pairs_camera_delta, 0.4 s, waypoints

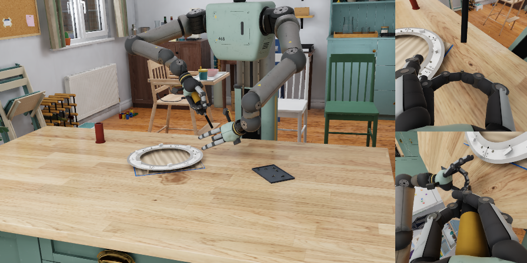R 26 -107 1876, 48 77 -42, -33 60 73, 21, tips 0 -3 143, 23 -7 140, 0 36 147, -23 -8 141. L 86 32 1833, -48 29 83, 83 -16 54, 0, tips 0 9 129, 23 -78 145, 0 -5 130, -23 -78 145. Base. Camera 622, -4 -96 -28

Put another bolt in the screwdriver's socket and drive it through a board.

R: position x=+3 y=+2 z=+0 rotation rx=-0.9 ry=-0.4 rz=-0.4 grip=-15 thumb thumb_x=+0 thumb_y=+18 thumb_z=-11 index index_x=+0 index_y=+0 index_z=+0 middle middle_x=+0 middle_y=-28 middle_z=-7 ring ring_x=+0 ring_y=-1 ring_z=+0 | L: position x=-7 y=-8 z=+7 rotation rx=+1.8 ry=-0.7 rz=-1.4 thumb thumb_x=+0 thumb_y=-3 thumb_z=-3 index index_x=+0 index_y=+0 index_z=+0 middle middle_x=+0 middle_y=+7 middle_z=-4 ring ring_x=+0 ring_y=+0 ring_z=+0 | base forward=+0 left=+0 turn_left=+0.0
